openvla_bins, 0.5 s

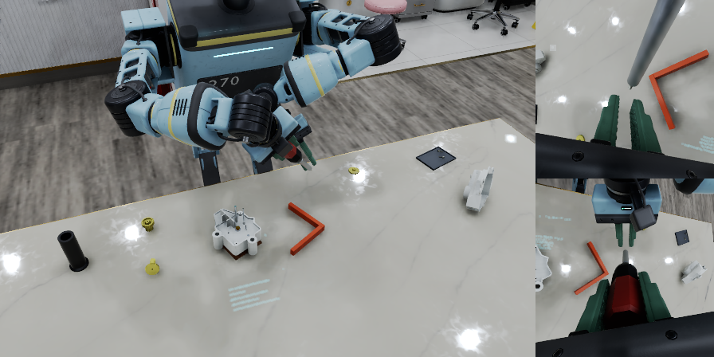R 42 -67 937, 36 20 91, 71 -70 -12, 33. L 109 -41 1121, 56 78 29, -83 52 21, 15. Camera 910, 0 -75 -67

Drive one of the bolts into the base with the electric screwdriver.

105 122 124 105 117 136 47 123 113 124 129 126 130 35
